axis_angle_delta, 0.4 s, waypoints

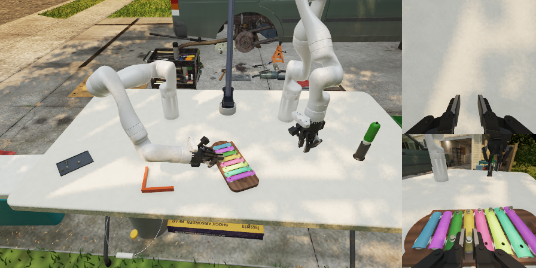R 442 -43 47, -37 85 -37, 92 40 -1, 11. L 420 320 111, 0 0 -100, -91 -41 0, 30. Camera 1209 -29 790, -78 -9 -62, -9 100 -3

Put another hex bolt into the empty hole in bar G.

right position: 0.0 0.0 -0.2; gripper: 0.7
left position: 0.0 0.0 0.0
